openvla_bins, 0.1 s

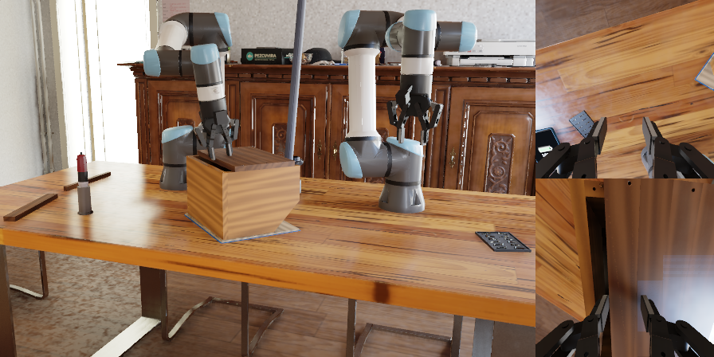R -136 -82 1573, 13 95 28, 88 -24 41, 44. L 360 -107 1354, -1 98 22, -82 -13 56, 49. Camera 491, 0 -98 -22

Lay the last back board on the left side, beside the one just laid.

127 126 127 128 128 128 131 128 128 128 128 128 128 147
